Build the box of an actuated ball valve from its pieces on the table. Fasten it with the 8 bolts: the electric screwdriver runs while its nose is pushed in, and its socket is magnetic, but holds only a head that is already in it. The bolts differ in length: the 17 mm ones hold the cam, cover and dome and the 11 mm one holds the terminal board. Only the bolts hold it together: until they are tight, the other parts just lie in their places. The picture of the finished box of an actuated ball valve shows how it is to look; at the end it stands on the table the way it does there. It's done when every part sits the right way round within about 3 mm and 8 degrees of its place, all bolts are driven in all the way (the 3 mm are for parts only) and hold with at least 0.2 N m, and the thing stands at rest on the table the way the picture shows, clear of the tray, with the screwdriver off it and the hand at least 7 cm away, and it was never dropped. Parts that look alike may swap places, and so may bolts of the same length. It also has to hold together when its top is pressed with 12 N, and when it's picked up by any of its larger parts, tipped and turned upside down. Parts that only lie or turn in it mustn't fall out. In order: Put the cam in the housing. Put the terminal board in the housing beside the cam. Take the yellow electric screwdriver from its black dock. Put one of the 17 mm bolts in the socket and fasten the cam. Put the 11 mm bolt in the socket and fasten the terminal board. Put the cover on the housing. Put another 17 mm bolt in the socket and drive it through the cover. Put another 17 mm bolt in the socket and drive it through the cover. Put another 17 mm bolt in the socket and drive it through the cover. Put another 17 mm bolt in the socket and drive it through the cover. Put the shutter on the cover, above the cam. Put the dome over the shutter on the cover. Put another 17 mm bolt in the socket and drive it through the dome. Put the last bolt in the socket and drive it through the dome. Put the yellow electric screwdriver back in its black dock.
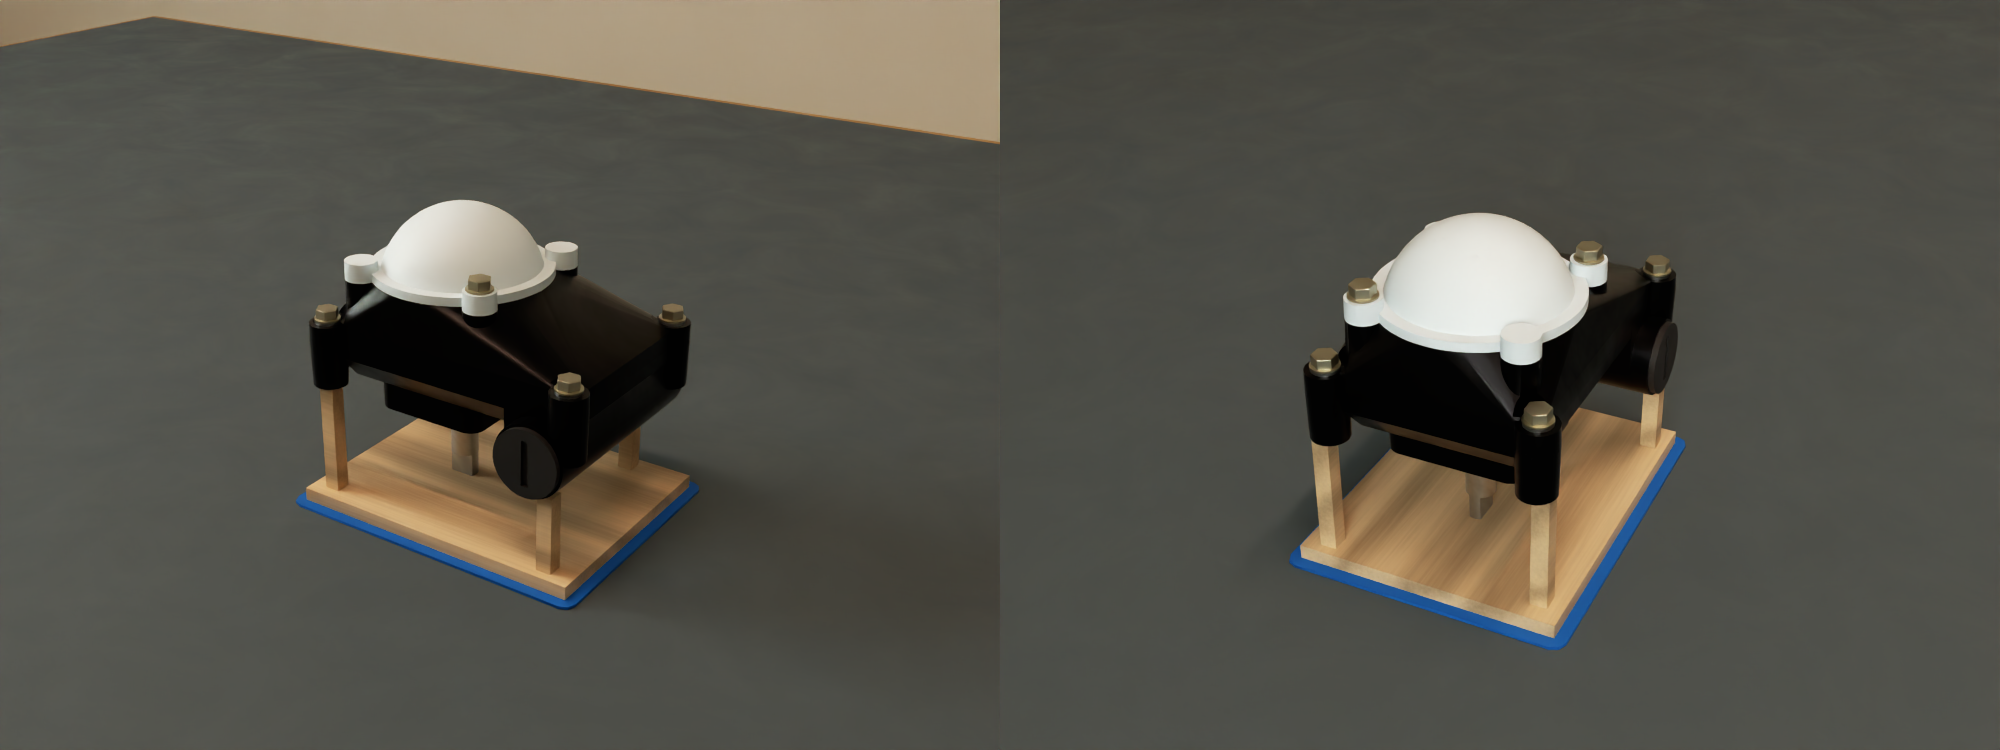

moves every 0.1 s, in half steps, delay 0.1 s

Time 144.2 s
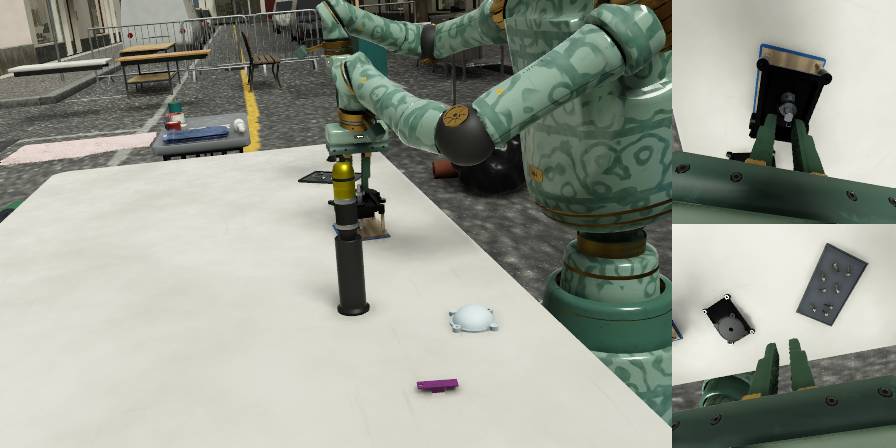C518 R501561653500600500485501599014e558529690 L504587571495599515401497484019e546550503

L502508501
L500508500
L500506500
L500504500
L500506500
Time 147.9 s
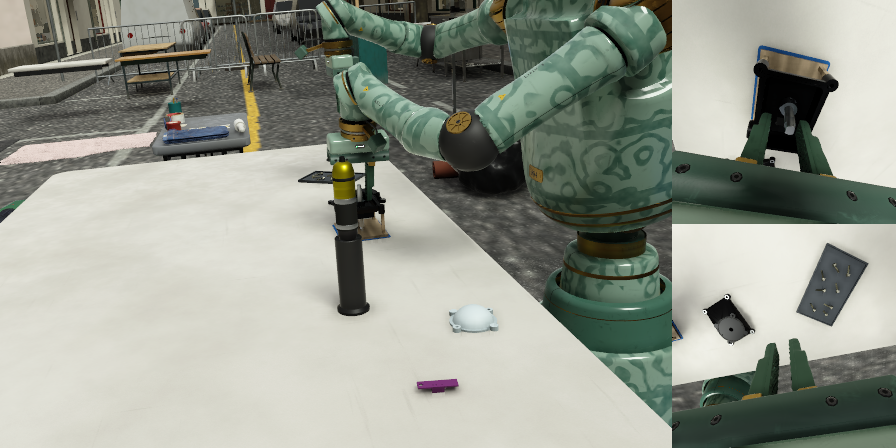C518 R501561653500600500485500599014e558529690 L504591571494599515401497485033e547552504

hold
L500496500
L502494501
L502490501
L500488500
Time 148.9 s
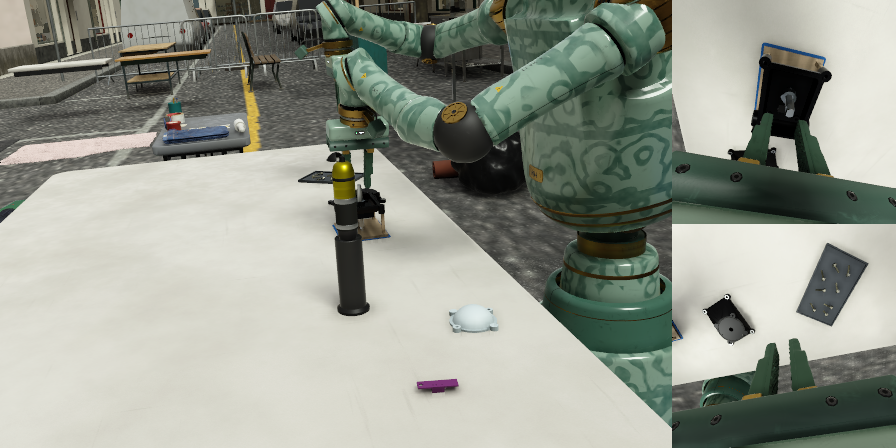C518 R501561653500600500485500599014e558529690 L505584571494599515401497485027e545549503

L500468500
L502484501
L502494501
hold
hold
hold
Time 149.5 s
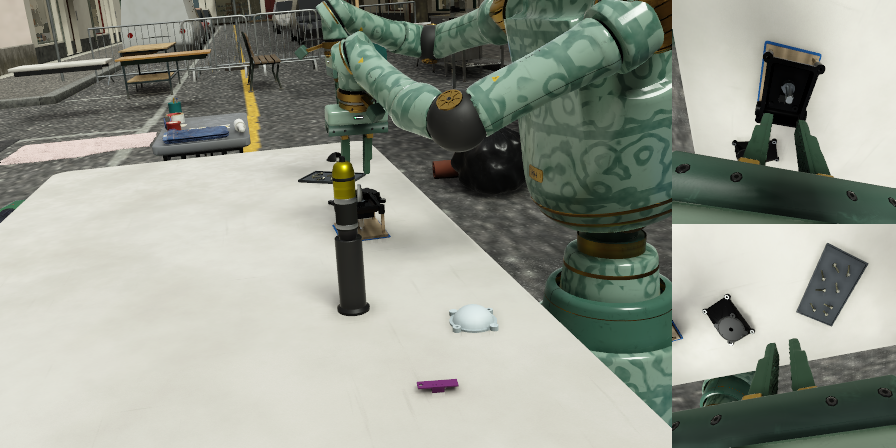C518 R501561653500600500485500599014e558529690 L505578571494599515401497485027e543544502

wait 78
L501496498
L500488491
L501478485
L503464477
L506450467498502499505
L504436453
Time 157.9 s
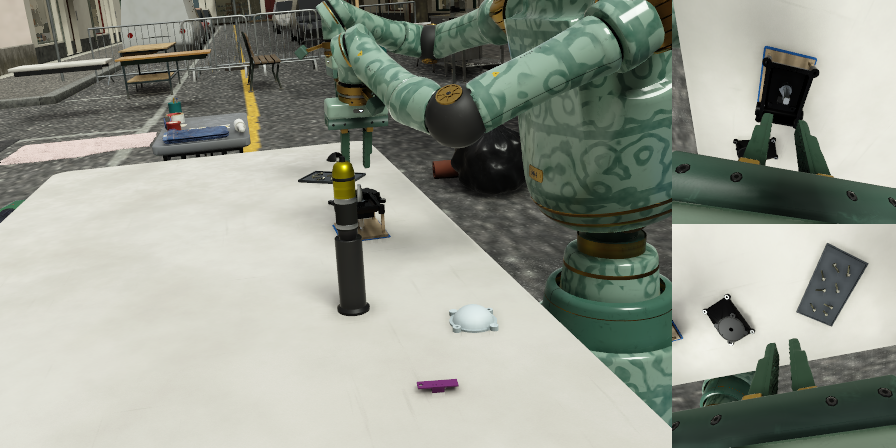C518 R501561653500600500485501599014e558529690 L505573568494599515401497485027e541542499

L503428441e491454448
L506428431
L511430427498502499500
L513436421
L514444415496502498504
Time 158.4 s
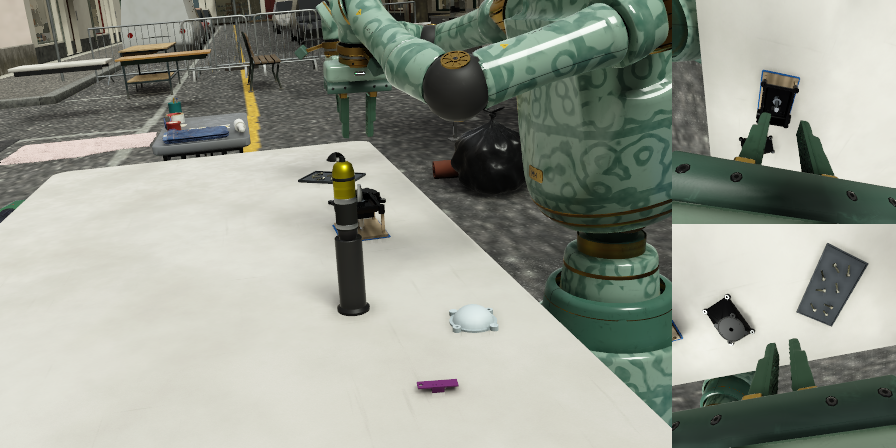C518 R501561653500600500485501599014e558529690 L506555551494599514401496486032e540528484

L513450408e523460429
L514454404497502496503
L511462400496504498500
L510468397496504498503
L512476398496504498500
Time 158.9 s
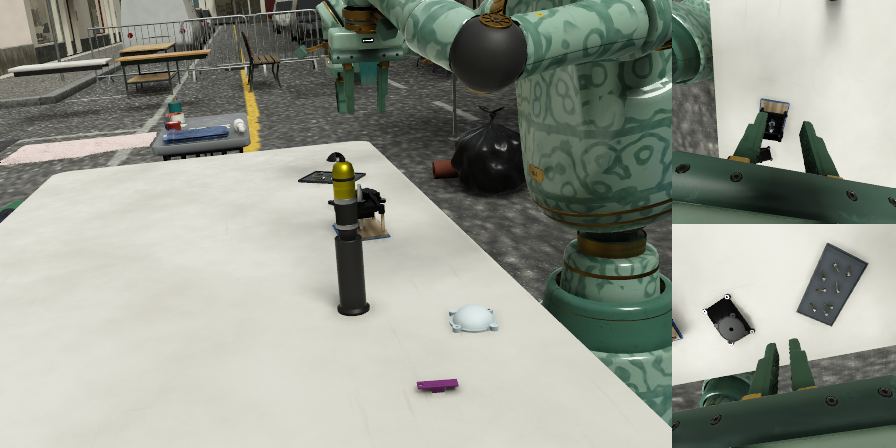C518 R501561653500600499485501599014e558529690 L510542526495599512401496488039e547517463

L514484397496502498504e553472431
L516494394496502498500
L515502391496504498504
L512512394496504498500
L511520395496504498504
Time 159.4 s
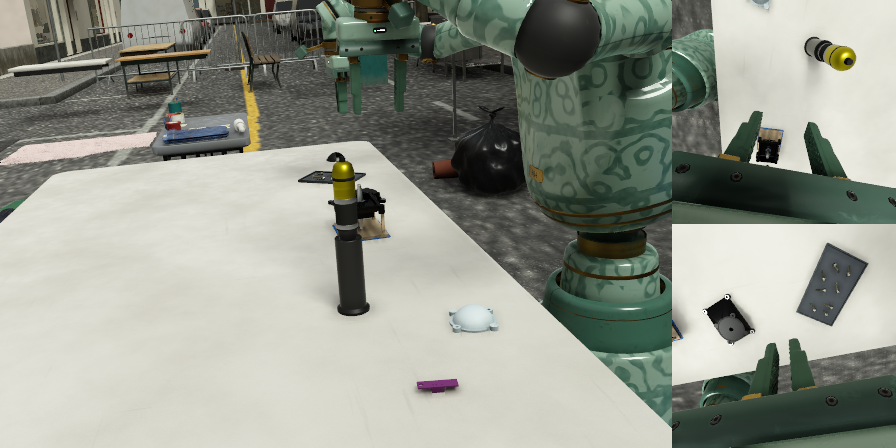C518 R501561653500600500485501599014e558529690 L513539497496599510400497491050e562513445

L510524397496504500500e557506459
L510528402494502499504
L509534408495502497500
L507538412496504498500
L509542412496504500500
